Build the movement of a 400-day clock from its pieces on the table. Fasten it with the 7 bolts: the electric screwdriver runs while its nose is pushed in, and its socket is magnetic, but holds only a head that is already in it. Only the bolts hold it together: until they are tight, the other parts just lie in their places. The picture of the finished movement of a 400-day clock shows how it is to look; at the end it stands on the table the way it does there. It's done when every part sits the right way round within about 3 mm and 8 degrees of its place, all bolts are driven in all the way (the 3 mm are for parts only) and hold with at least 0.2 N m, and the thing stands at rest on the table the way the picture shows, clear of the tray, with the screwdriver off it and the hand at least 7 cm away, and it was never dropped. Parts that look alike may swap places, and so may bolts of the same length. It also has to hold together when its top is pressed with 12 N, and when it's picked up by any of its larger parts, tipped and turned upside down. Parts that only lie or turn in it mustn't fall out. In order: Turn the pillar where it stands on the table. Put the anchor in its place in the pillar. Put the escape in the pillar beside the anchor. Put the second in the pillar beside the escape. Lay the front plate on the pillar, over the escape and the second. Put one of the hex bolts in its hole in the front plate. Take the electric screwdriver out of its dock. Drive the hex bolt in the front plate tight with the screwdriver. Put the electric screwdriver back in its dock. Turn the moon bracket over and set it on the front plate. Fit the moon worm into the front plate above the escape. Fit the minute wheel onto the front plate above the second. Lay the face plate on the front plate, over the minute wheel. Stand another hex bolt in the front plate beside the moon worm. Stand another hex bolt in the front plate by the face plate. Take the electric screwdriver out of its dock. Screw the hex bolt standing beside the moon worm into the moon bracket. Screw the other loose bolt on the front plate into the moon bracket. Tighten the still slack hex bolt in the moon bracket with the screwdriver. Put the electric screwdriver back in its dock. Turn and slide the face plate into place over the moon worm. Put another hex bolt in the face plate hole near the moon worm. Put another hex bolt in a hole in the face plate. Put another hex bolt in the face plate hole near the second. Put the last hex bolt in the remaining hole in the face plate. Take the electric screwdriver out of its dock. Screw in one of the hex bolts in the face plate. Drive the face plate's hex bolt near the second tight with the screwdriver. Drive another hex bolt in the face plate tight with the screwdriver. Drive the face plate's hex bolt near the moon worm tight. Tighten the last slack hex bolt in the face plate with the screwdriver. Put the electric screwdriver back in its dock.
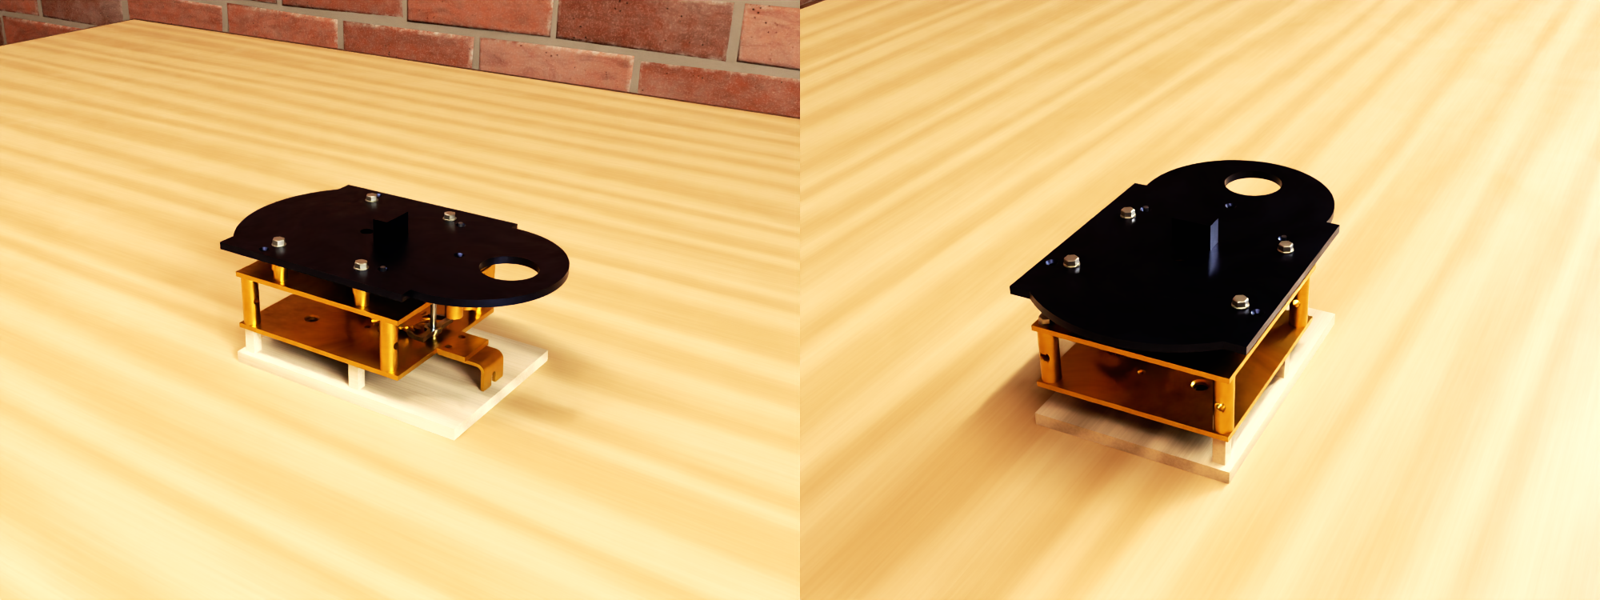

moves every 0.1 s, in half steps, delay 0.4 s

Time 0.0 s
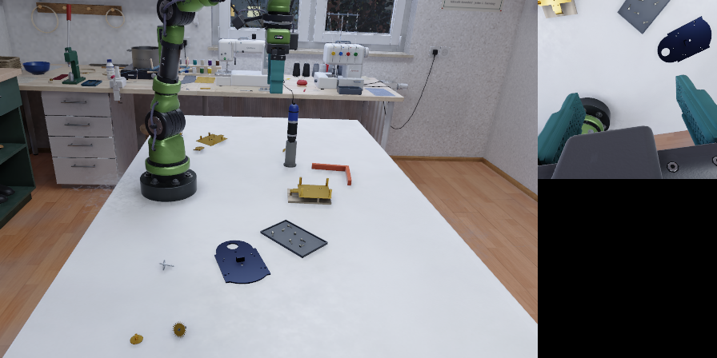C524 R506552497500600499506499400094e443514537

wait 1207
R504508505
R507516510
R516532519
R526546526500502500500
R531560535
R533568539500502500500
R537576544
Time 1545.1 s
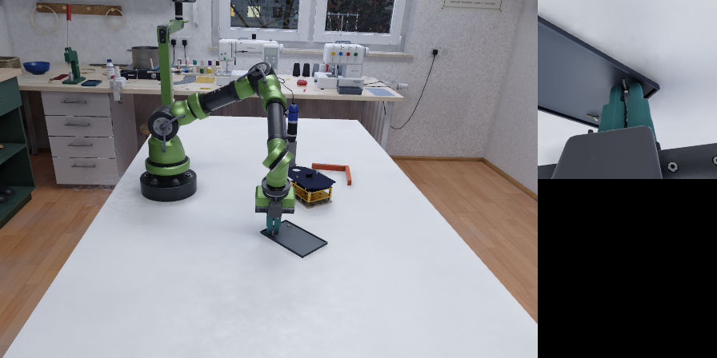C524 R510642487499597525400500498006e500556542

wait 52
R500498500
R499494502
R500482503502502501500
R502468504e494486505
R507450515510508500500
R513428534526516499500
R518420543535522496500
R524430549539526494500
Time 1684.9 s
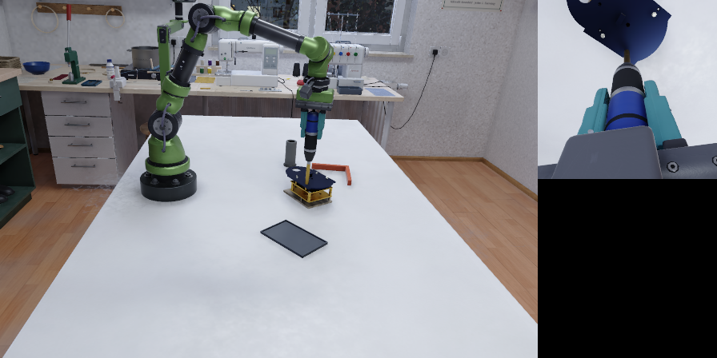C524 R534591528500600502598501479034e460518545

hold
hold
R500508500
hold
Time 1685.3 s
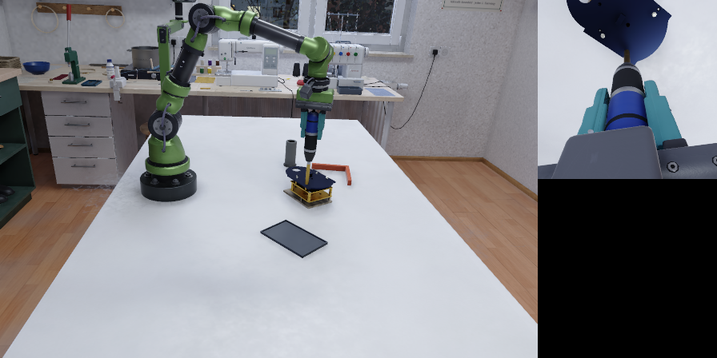C524 R534591527500600502598501479034e460518545

hold
R500510500
hold
R502510501
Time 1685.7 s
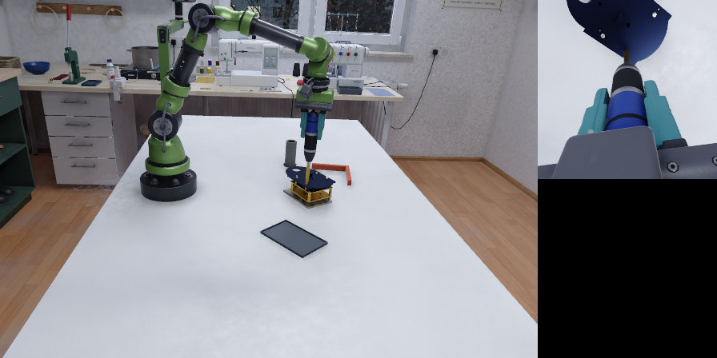C524 R534591528500600502598500479034e460518545

hold
hold
R500510500
hold
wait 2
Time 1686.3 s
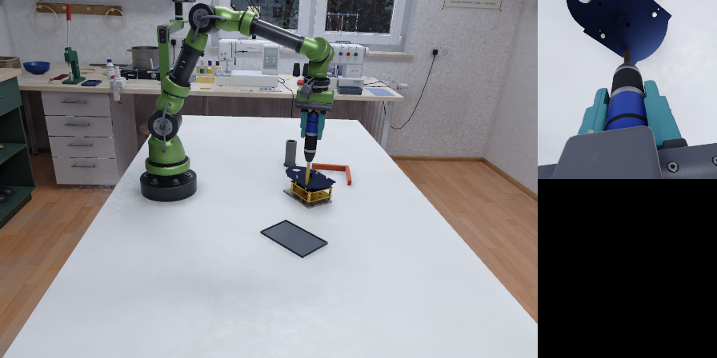C524 R534591528500600502598501479034e461518545

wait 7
R500506500500498500500
R500496500501496498500
R497494498501494496500
R492496497502492494500
R489498492505494489500
R482498487509498484500
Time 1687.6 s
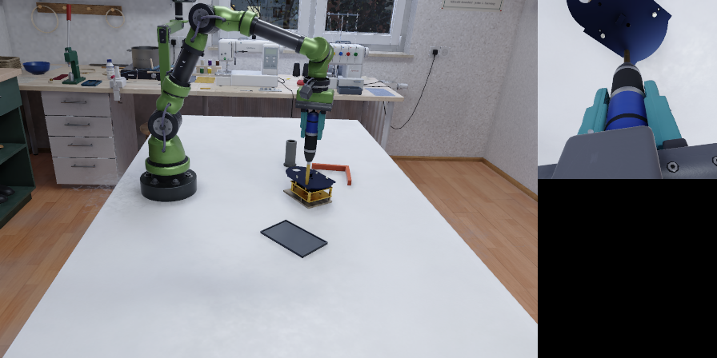C524 R534591527500600502598501480034e460518544

R477500484511500481500
R477502484511500481500
R487500488508500489500
R501496498501500498500
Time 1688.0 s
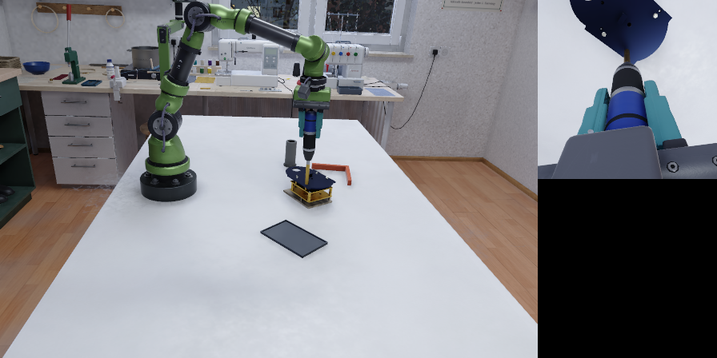C524 R532590526506600506599495484034e454516543

R511492508494500508500
R516490512492500511500
R521490512491500513500
R522490514488500516500
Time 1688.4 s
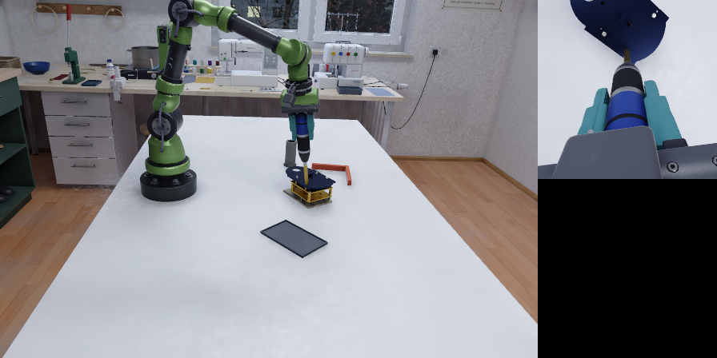C524 R528591524516598513598486484034e449515542

R516494512491500513500
R508496506
hold
hold
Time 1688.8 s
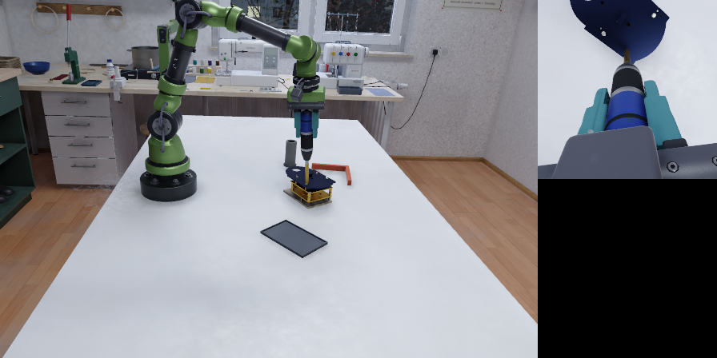C524 R532589526506600506599495485034e457517544

hold
hold
hold
hold
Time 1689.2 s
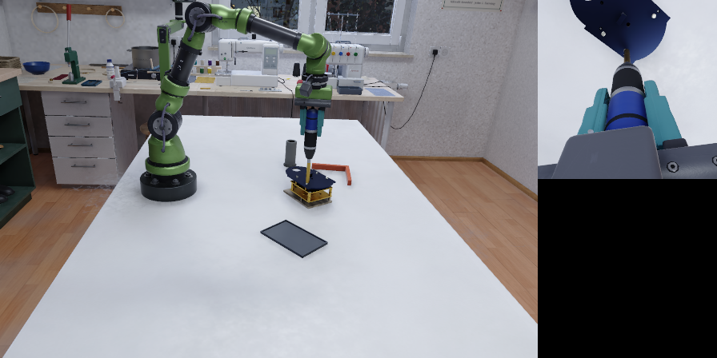C524 R534589527502600503599498485034e458518544

hold
R500498500499500502500
hold
hold
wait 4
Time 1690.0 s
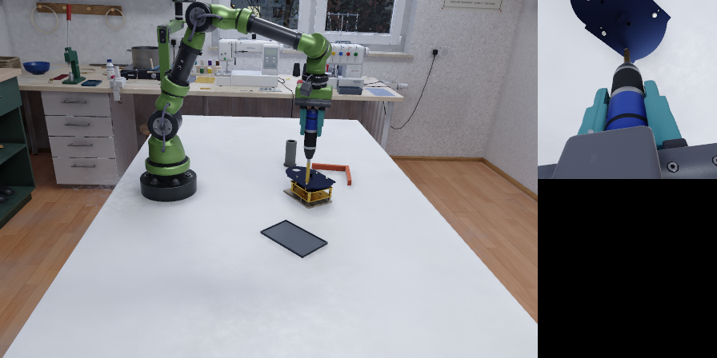C524 R534589527502600502599499485034e459518544

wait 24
R502488501
R506470505
R521466515500502500500
R545478530499504502500
R563488543499506502500
R568488549497508500500
R551490542
R525496520
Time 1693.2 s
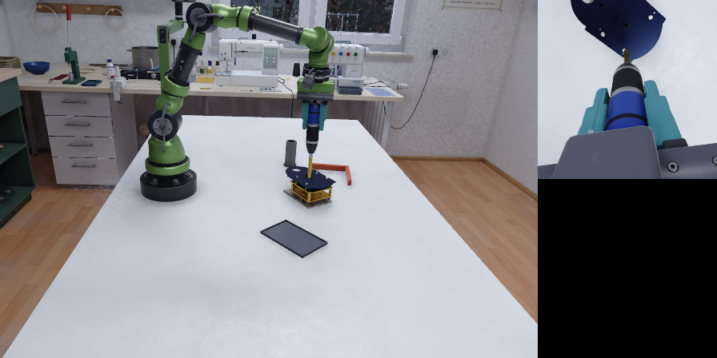C524 R537584529501600502599499483034e462519545

R506498505
hold
hold
hold
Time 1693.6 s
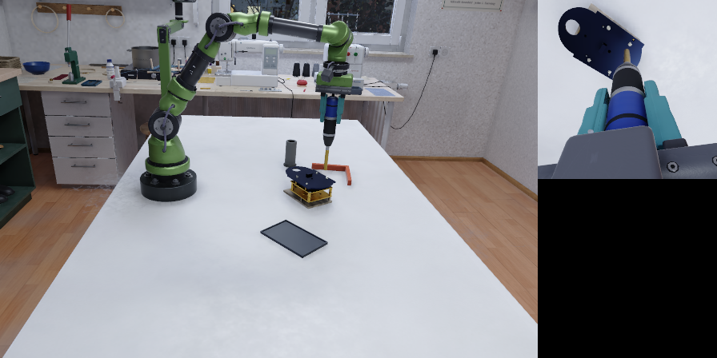C524 R549582538501600501598499480034e472525547

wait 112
R501508498
R502518497
R501524496
R501524496
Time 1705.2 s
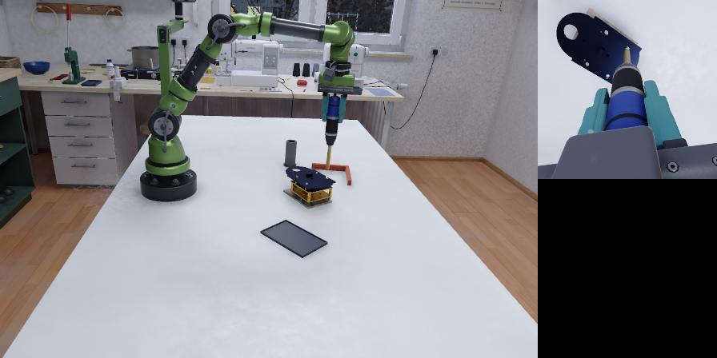C524 R549582539501600501598499480034e472525547

R501514498
R500504500
hold
hold
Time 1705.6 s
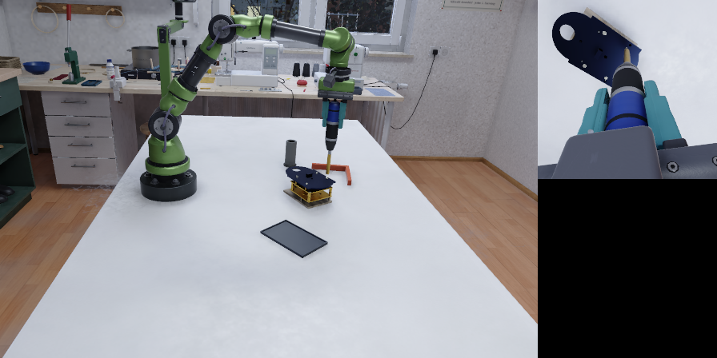C524 R550587538501600501598499480034e472525547

hold
hold
hold
hold
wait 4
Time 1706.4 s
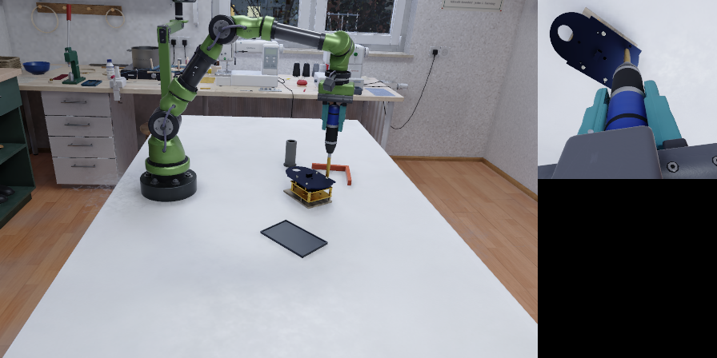C524 R550588538501600501598499480034e472525547

hold
hold
hold
R497498500
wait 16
R500500500
hold
R499502502
R500502500
hold
